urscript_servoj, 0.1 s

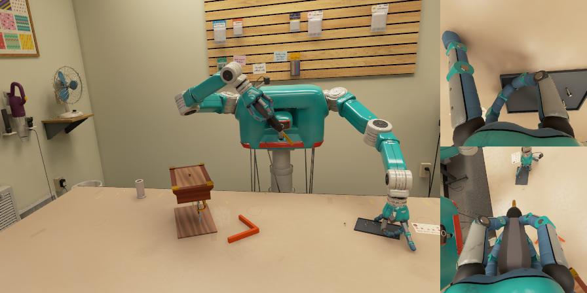R joints 88 47 -48 92 -67 80 -49, 460 -51 426, -1 61 -79, 45 -70 -55, 25, tips 0 -19 122, 19 0 122, 0 19 123, -18 0 122. L joints 63 36 -67 32 -97 71 -64, 590 383 2, 0 0 -100, 32 -95 0, 0, tips 0 6 111, 93 0 111, 0 -6 111, -97 0 108. Torso joints 451. Base. Camera 1654 -11 643, -95 -19 -27, -17 98 -7
servoj([1.5365, 0.8251, -0.8394, 1.6054, -1.1718, 1.3999, -0.8596]) # right
rq_move(205) # right
set_thumb([0.000, -0.019, 0.122]) # right
set_index([0.019, 0.000, 0.122]) # right
set_middle([0.000, 0.019, 0.123]) # right
set_ring([-0.018, 0.000, 0.122]) # right
servoj([1.0983, 0.6239, -1.1702, 0.5644, -1.7001, 1.2457, -1.1197]) # left
rq_move(255) # left
set_thumb([0.000, 0.006, 0.111]) # left
set_index([0.093, 0.000, 0.111]) # left
set_middle([0.000, -0.006, 0.111]) # left
set_ring([-0.097, 0.000, 0.108]) # left
set_torso([0.451])
set_base([0.000, 0.000, 0.0000])

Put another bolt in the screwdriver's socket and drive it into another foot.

servoj([1.5385, 0.8245, -0.8387, 1.6025, -1.1706, 1.4009, -0.8601]) # right
rq_move(235) # right
set_thumb([0.001, 0.005, 0.108]) # right
set_index([-0.013, -0.001, 0.100]) # right
set_middle([0.002, -0.017, 0.096]) # right
set_ring([0.013, -0.001, 0.101]) # right
servoj([1.0958, 0.6170, -1.1701, 0.5524, -1.6986, 1.2415, -1.1293]) # left
set_thumb([0.000, 0.004, 0.110]) # left
set_index([0.095, 0.000, 0.109]) # left
set_middle([0.000, -0.004, 0.109]) # left
set_ring([-0.096, 0.000, 0.109]) # left
set_base([0.000, 0.000, 0.0001])
